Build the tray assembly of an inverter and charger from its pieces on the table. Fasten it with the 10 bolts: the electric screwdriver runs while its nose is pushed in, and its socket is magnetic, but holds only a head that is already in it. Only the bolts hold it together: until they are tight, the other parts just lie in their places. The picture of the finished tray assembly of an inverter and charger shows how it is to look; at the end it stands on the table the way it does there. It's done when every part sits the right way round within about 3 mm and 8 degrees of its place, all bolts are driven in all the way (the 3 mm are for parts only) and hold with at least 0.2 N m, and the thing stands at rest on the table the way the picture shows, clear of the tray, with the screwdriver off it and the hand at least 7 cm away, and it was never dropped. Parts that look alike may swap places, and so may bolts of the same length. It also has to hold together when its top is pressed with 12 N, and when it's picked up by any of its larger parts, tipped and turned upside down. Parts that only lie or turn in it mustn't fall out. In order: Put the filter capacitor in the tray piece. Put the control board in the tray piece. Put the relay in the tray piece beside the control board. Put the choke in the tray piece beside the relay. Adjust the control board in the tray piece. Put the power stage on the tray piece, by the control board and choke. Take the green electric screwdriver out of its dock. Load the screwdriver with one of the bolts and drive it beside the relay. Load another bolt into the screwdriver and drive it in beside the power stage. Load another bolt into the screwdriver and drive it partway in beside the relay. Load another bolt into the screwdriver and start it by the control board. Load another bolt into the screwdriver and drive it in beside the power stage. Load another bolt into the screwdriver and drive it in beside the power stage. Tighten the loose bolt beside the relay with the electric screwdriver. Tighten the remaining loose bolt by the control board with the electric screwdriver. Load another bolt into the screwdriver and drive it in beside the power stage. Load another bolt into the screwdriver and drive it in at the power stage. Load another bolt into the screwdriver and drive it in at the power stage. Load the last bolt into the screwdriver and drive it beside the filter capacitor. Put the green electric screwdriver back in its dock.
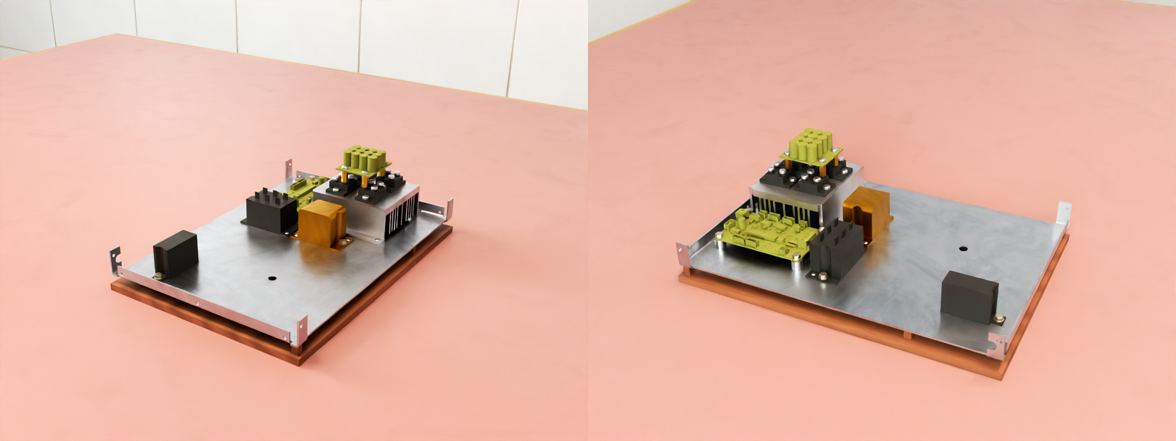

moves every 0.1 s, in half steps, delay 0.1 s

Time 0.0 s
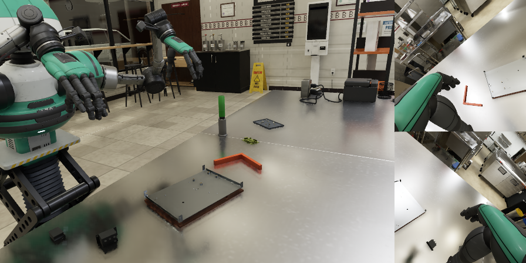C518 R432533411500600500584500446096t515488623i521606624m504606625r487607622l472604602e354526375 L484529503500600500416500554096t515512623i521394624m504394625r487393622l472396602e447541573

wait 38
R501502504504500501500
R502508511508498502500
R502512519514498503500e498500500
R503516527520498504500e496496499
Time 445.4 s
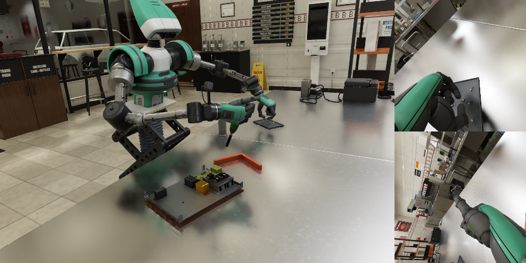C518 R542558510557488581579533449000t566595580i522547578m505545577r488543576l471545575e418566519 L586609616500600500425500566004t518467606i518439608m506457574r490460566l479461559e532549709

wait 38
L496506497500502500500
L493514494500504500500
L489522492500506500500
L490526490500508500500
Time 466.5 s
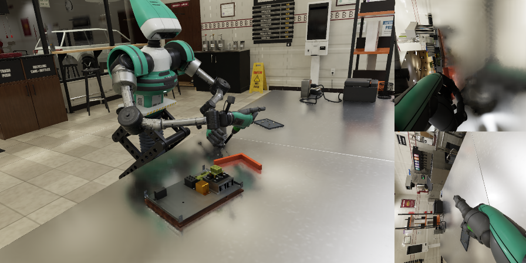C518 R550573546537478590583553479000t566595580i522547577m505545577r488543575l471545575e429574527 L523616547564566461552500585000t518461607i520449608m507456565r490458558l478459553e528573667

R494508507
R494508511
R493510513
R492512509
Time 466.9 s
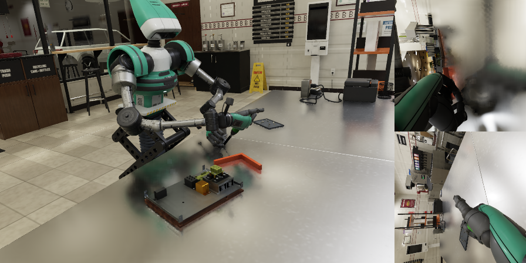C518 R549575548536478591583552479000t566595580i522547578m505545577r488543575l471545575e427575527 L523616548564566461552500585000t518461607i520448608m507456565r490458558l478459553e528573667

R493510507
hold
hold
hold
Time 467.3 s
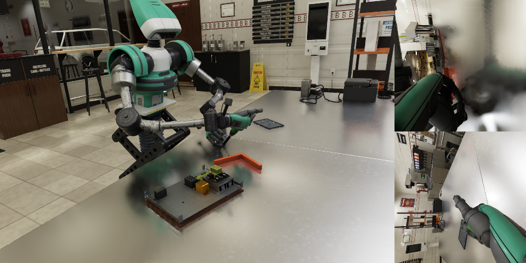C518 R548576548536479591583552479000t566595580i522547577m505545577r488543575l471545575e427575527 L522616548564566461552500585000t518461606i520449608m507456565r490458558l478459553e528573667

R500508502 L500500498
hold
hold
R495506503
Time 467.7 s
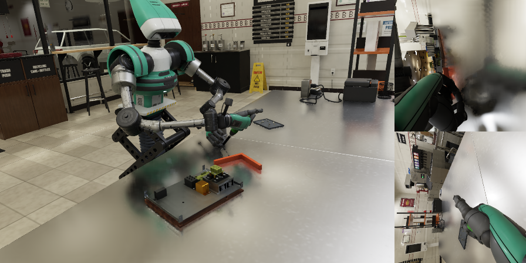C518 R549576548536479591583552479000t566595580i522547577m505545577r488543575l471545575e427575527 L522616548564566461552500585000t518461606i520449607m507456565r490458558l478459553e528573667

hold
R497506504
hold
R498506502
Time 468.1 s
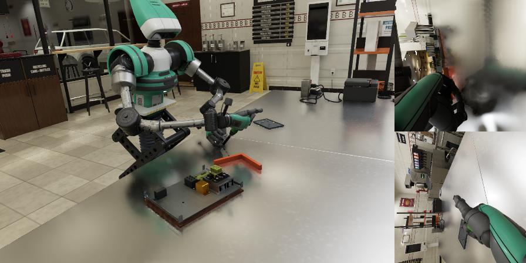C518 R548576549536479591583552479000t566595580i522547577m505545576r488543575l471545575e427575527 L522616548564566461552500585000t518461606i520449607m507456565r490458558l478459553e528573667

R500502498
R504496493
R506492491
R506490489
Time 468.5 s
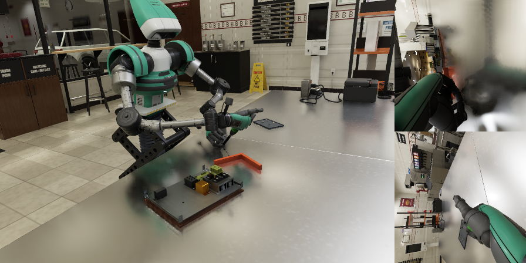C518 R549575548536479591582553480000t566595580i522547577m505545576r488543575l471545575e428575527 L522616548564566461552500585000t518461606i520449608m507456565r490458558l478459553e528573667

R508486489
R510484492
R511482494 Lt501497498
R511484496 Li500503498
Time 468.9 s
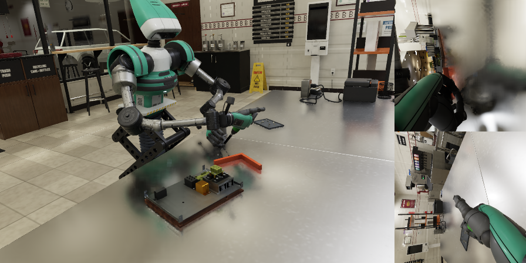C518 R551573546537478590583553479000t566595580i522547577m505545576r488543575l471545575e430574527 L523616547564566461552500585000t518460606i520449608m507456565r490458558l478459553e528573666

R507488497 Lt500497499
hold
hold
hold
R500498500
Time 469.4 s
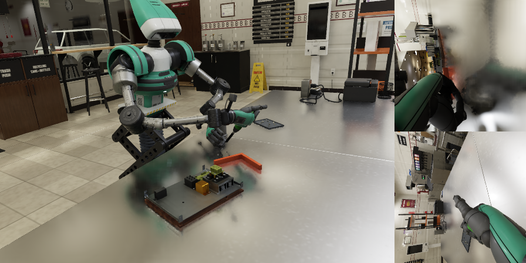C518 R552571545537478590583552479000t566595580i522547577m505545576r488543575l471545575e431573527 L523616547564566461552500585000t518459606i519450607m507456565r490458558l478459553e528573667

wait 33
R500496500i500500496r500500497 L500496502m500500501
R500490498m500500496 L498490502t500499499i500499499m500501503r500500502l500500502
R500482490498502500500 L499476506500498502500t500503500i499495500m500500505r501503504l501502505
R492474480495506497500i500500497 L502458513499496506500t500505501i499493501m500500504r500501506l500501503
R480466467491512496500m500500497e467484479 L512442523500496510500i499494501l500500502
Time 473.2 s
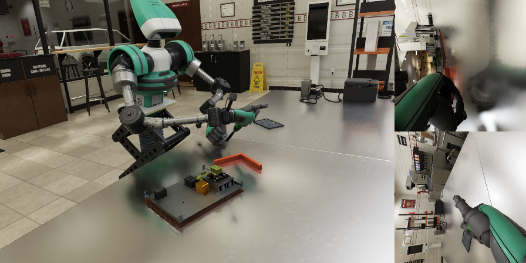C518 R552569544537478590583552478000t566595580i522546577m505545576r488543575l471545575e430572525 L522613548564567461552500586000t518461606i519446607m507456569r490460562l479460556e530571668

R463460452487516493500r500500498 L524430533501494515500t500504500i499496500m500500502r500499503l500500502
R449458439486518491500 L538430546504490521500i500497500m500500502r500500502
R440464433484520491500e427480479 L548438557503488525500m500500502
R437468428484520491500 L558450565503486525500t500501500m500500502l500501501
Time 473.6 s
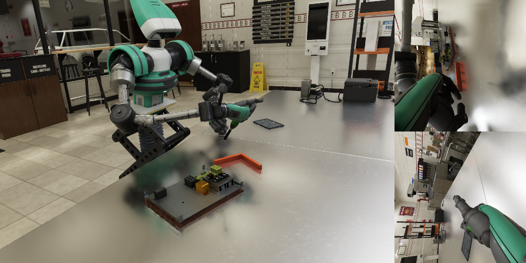C518 R543561531549485586582543462000t566595580i522546578m505545577r488543576l471545575e417569521 L529598558556576466546507589002t518465606i518440608m507456572r490460566l478460559e535563677

R435474426486520489500 L567462571505486526500m500500502
R434480423486520489500e433486497 L571470574505486526500t500501500
R432482421486518491500 L572478576505486526500
R432482421484518491500 L572484580505484524500i500499500
